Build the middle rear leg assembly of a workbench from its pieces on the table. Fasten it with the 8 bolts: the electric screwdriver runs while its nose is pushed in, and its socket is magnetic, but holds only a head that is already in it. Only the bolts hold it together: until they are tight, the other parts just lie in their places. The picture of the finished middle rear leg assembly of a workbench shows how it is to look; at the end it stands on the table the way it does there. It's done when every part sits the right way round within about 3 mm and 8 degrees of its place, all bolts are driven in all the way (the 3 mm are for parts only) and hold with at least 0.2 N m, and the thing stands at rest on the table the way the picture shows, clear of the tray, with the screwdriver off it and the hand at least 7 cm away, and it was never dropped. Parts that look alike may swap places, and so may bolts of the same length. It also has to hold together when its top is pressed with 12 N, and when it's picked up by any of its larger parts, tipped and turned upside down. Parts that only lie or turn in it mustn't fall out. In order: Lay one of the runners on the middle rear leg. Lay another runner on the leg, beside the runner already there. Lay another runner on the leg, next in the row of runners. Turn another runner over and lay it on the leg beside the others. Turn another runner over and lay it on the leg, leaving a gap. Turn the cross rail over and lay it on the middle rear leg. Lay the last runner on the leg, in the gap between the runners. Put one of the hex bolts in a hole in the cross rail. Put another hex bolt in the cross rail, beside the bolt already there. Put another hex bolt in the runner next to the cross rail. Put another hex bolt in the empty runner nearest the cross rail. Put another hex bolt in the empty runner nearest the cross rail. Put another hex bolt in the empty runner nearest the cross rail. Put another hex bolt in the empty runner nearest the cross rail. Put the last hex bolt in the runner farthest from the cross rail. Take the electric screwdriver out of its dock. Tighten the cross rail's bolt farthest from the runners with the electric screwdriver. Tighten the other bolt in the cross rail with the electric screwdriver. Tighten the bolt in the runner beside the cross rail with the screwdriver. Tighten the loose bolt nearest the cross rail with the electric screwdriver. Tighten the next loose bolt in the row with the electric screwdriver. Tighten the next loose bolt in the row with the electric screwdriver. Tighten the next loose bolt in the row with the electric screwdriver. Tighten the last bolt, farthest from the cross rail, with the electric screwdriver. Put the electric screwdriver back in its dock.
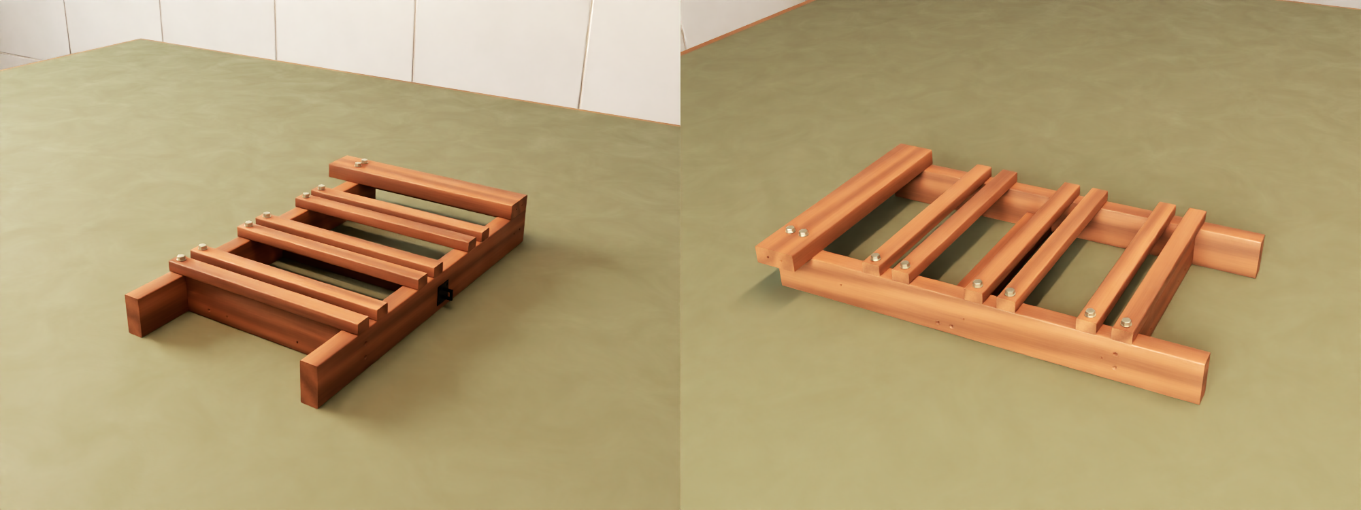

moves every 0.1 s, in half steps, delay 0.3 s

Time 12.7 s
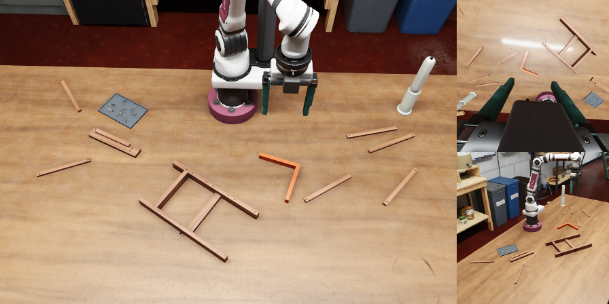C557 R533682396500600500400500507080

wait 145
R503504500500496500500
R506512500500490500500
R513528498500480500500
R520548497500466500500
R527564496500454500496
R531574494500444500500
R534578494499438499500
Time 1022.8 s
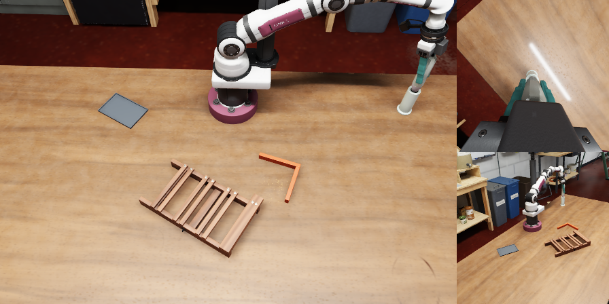C557 R649734467514598485428500431030

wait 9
R499502501501500501518
hold
hold
R499500501
hold
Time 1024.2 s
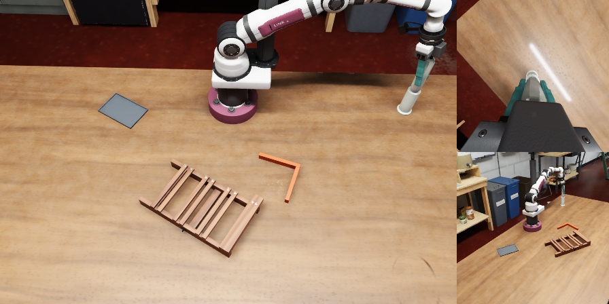C557 R649736467515598485428500431030

hold
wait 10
R499500501
R494500503
R490498510
R483494517
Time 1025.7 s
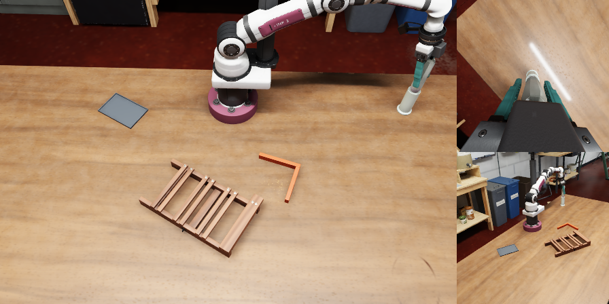C557 R648736467514598485428500431048

R478490523
R473484527
R475474528
R479462524
R485448516
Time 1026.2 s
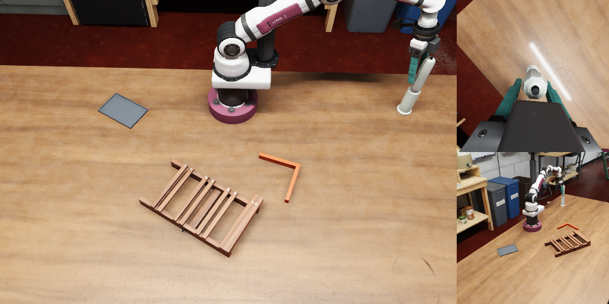C557 R645735471514598485428500431048

R490438510
R496438504
R500442500
R501454499
R500468500
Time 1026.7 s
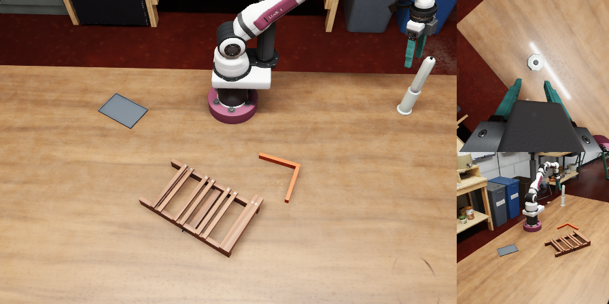C557 R640722476515598485428500431048

R500482500
hold
hold
hold
hold
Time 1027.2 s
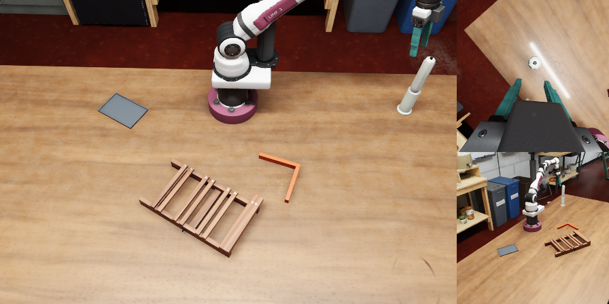C557 R640712476514598485428500431048

hold
hold
hold
hold
hold
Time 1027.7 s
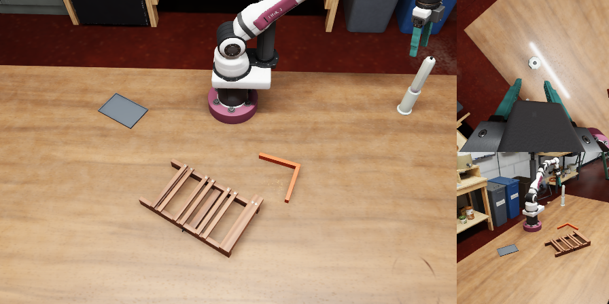C557 R640713476514598485428500431048

hold
hold
hold
hold
hold
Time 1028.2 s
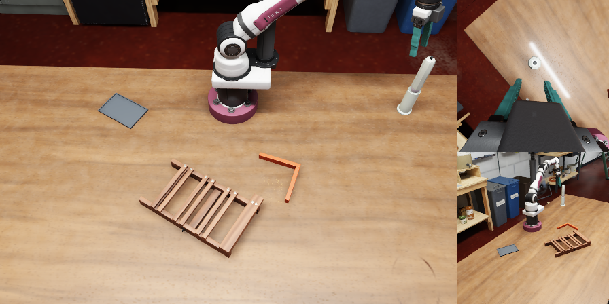C557 R640713476514598485428500431048

done
